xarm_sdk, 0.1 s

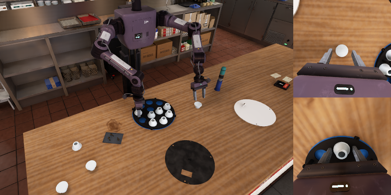R 527 -258 26, -1 0 -100, -94 35 1, 67. L 682 160 91, 34 -4 -94, -10 -99 0, 63. Base. Camera 1357 -681 928, -66 39 -64, 51 86 0
right.set_servo_cartesian([526.9, -258.2, 26.3, 179.5, -0.3, -110.5])
right.set_gripper_position(520)
left.set_servo_cartesian([681.5, 160.3, 90.9, 179.8, -20.2, -5.9])
left.set_gripper_position(485)
base.move(0.0, 0.0, 0.0)

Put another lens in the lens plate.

right.set_servo_cartesian([528.3, -259.1, 24.1, 179.2, -0.3, -110.6])
right.set_gripper_position(528)
left.set_servo_cartesian([682.0, 160.0, 90.4, 179.8, -20.1, -6.0])
